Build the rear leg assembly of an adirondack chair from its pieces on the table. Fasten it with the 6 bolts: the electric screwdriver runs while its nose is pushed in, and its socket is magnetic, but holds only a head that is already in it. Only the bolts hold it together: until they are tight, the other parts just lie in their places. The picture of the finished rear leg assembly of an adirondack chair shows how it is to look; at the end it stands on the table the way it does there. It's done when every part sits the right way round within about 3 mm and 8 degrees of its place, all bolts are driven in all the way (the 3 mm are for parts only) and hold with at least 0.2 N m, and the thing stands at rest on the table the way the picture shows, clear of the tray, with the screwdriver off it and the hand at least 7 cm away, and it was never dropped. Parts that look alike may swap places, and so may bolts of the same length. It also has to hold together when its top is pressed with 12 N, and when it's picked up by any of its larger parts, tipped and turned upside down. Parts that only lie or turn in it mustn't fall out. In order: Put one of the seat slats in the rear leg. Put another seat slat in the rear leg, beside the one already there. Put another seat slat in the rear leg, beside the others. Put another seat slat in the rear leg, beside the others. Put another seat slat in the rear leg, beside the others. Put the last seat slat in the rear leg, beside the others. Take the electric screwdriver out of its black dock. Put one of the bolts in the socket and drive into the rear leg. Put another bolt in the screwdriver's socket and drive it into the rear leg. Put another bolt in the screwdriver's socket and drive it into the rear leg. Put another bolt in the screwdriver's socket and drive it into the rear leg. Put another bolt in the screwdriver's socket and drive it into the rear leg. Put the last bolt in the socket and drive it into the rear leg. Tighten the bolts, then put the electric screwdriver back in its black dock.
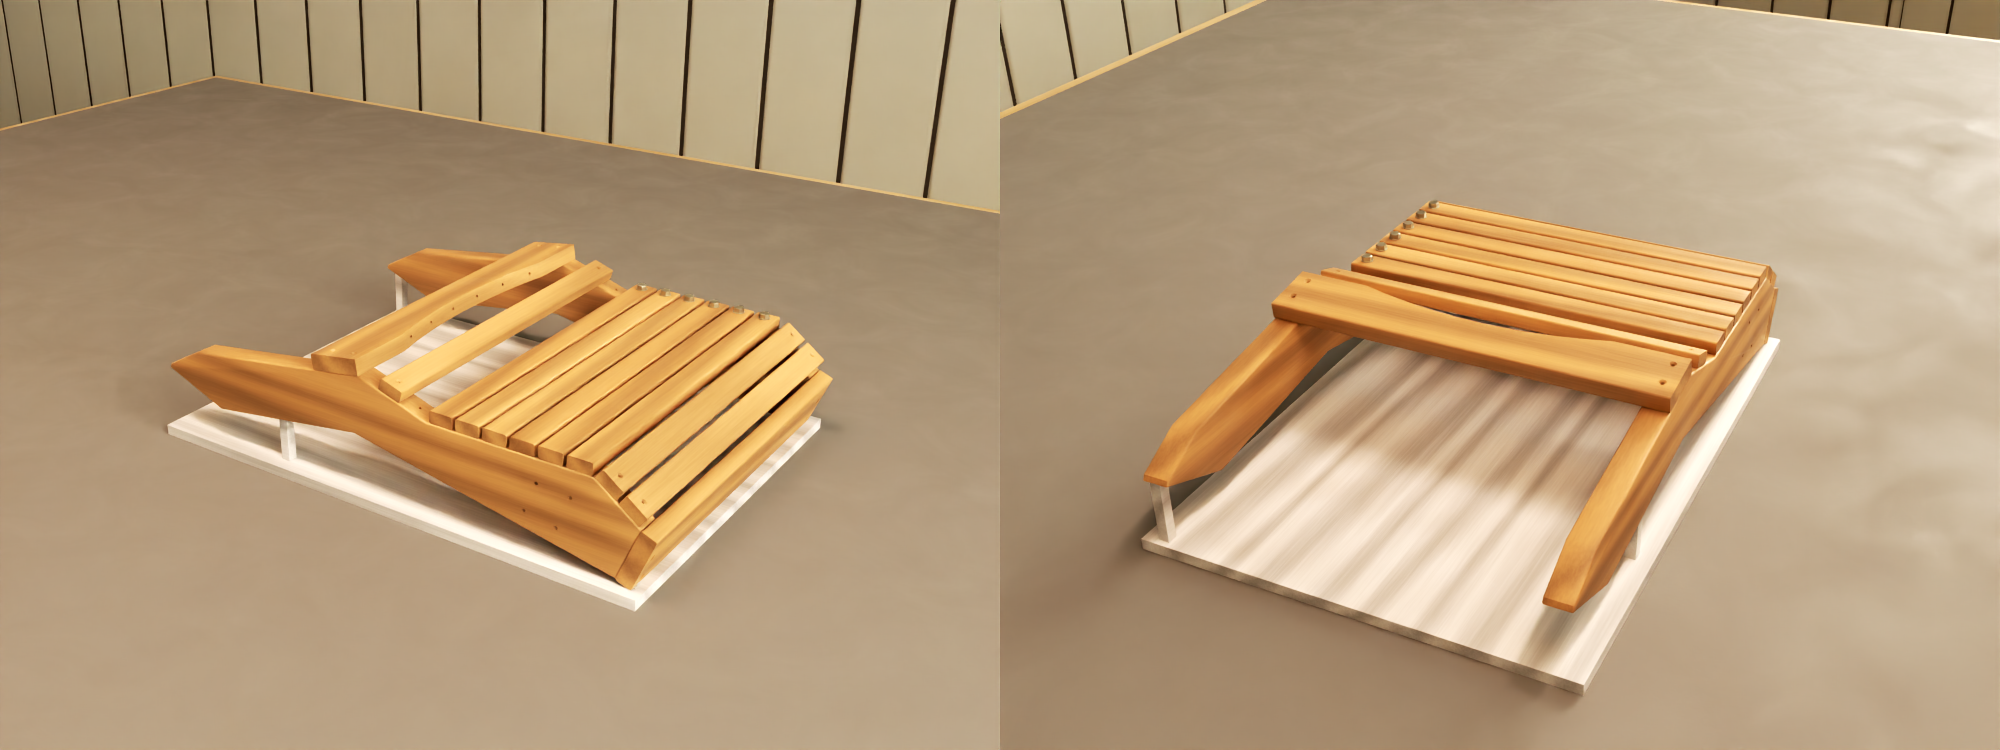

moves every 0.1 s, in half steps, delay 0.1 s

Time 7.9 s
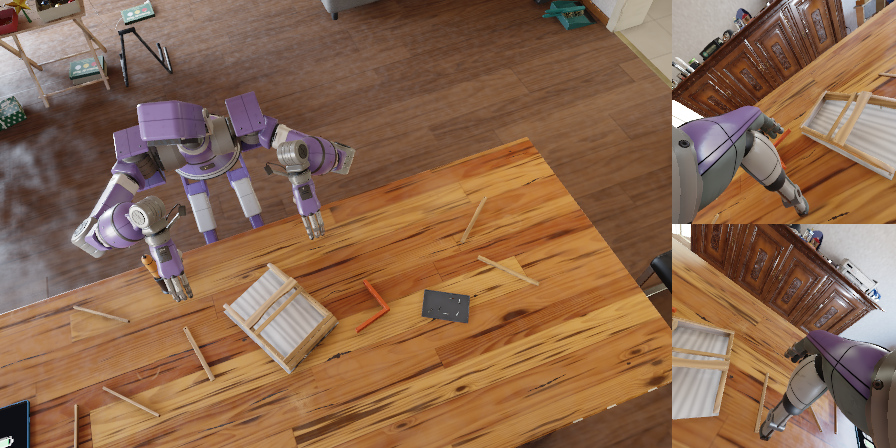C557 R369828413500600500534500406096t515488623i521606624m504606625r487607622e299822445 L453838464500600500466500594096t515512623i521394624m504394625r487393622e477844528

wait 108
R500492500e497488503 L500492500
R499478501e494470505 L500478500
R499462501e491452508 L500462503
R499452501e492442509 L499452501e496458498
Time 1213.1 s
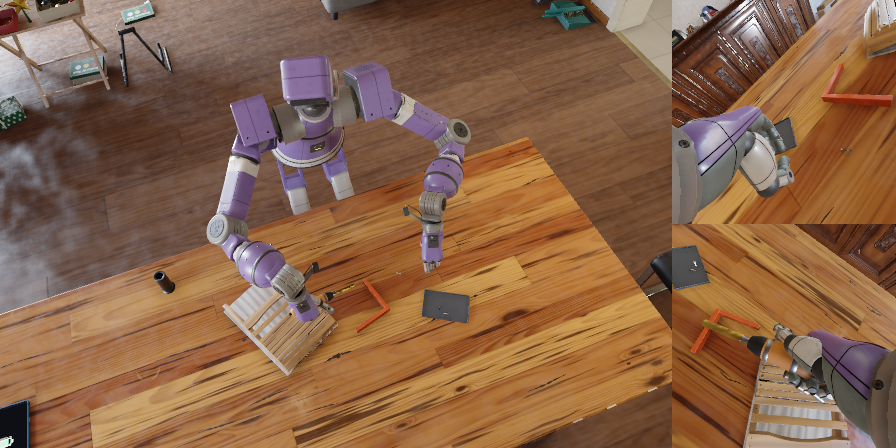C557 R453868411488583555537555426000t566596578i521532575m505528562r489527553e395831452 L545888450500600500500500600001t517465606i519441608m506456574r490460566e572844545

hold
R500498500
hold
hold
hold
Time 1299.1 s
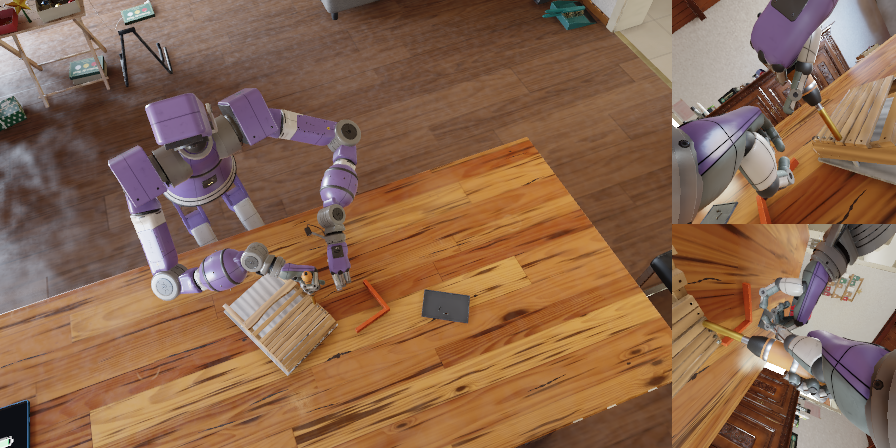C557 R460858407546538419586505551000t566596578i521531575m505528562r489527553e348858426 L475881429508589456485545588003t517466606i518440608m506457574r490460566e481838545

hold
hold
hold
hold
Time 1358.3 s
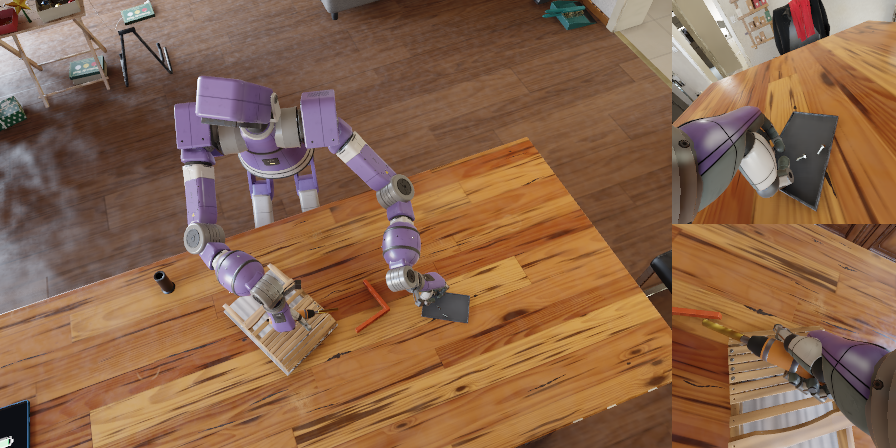C557 R438881407503582557515556418000t566596578i521532575m505528562r489527553e376837449 L551903425512598483417500444001t517465606i518441608m507457574r490460566e521848493

hold
hold
hold
hold
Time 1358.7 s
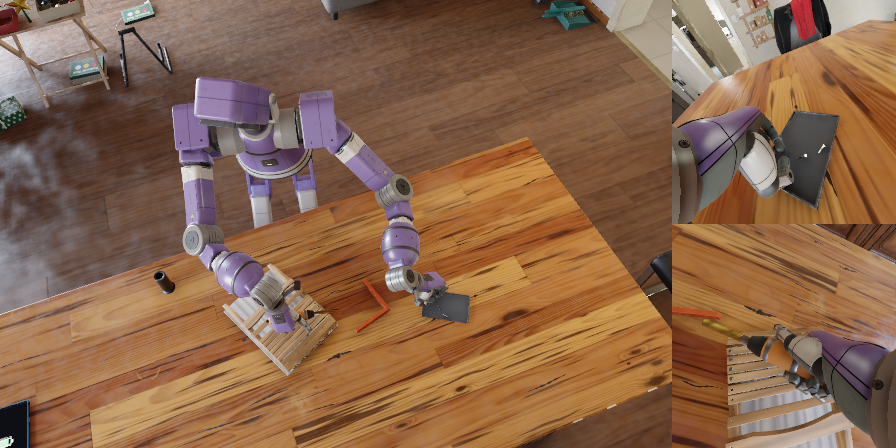C557 R438881407503582556515556418000t566596578i521532575m505528562r489527553e376837449 L551903425512598483418500443001t517465606i518441608m507457574r490460566e521848493

hold
hold
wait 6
R499498501 L499500501
R494498502 L497500503500498500500
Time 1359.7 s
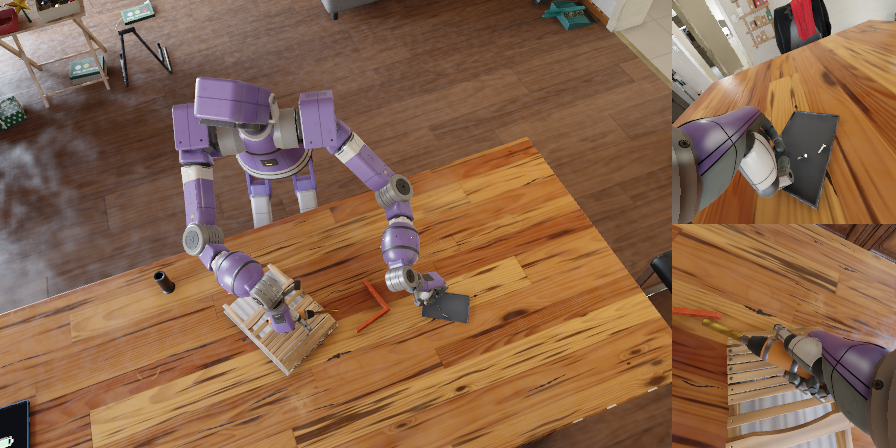C557 R438881407503582556515555418000t566596578i521532575m505528562r489527553e376837449 L551903425512598483418500443001t517465606i518441608m507457574r490460566e521848493

R494498502 L497500503
hold
hold
hold
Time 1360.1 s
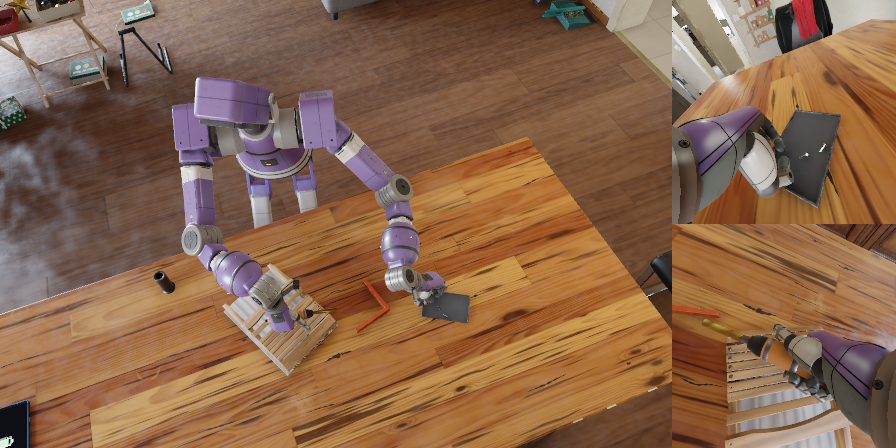C557 R437881407503582556515556418000t566596578i521532575m505528562r489527553e375837449 L550903425512598483418500442001t517465606i518441608m507457574r490460566e520849494

hold
hold
hold
hold
hold
hold
hold
hold
R500498500
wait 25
L502502496500502500500
L509504486500506500500
L515508478500508500500
L517510477499508499500
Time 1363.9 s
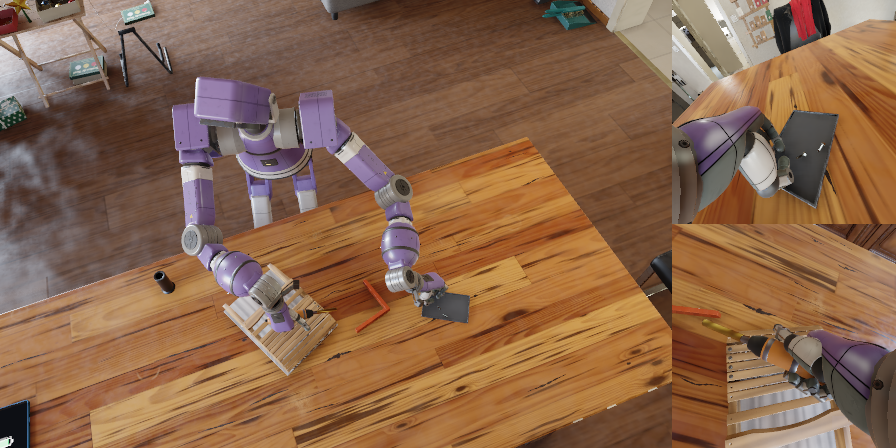C557 R437881407503582556515555418000t566596578i521532575m505528562r489527553e375837449 L551904424512598483417500444001t517465606i518441608m507457574r490460566e520848493

L514512482499508499500
L508514491
L503514497
L500508500
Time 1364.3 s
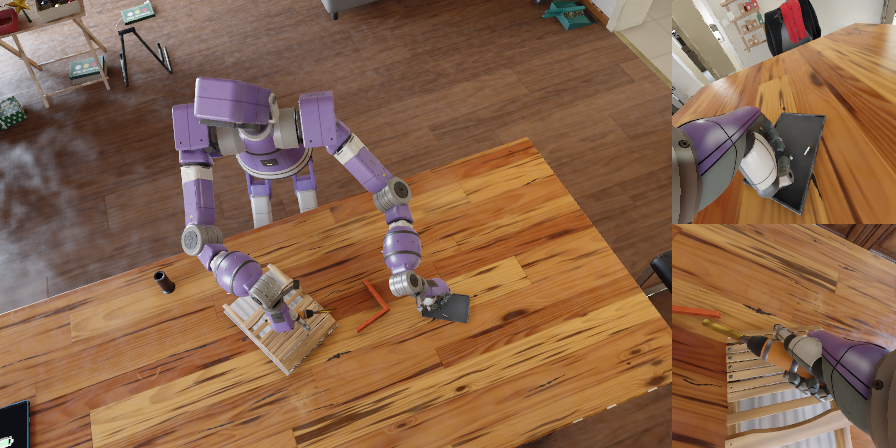C557 R437881407503582556515555418000t566596578i521532575m505528562r489527553e375837449 L554906421511598482415500448001t517465606i518441608m507457574r490460566e519848490

hold
hold
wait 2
L500504500
L500508500501498501500
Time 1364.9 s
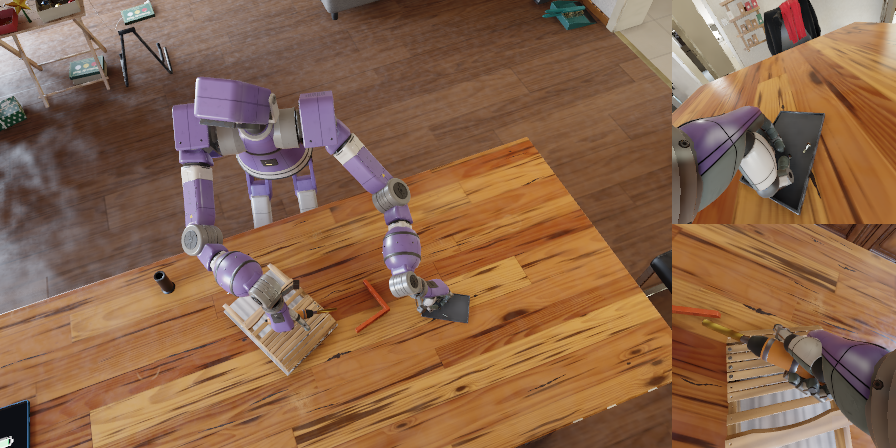C557 R437881407503582556515556418000t566596578i521532575m505528562r489527553e375837449 L554907420511598482414500448001t517465606i518441608m507457574r490460566e518848490

L499508501
L500504500
L500504500
L500506500
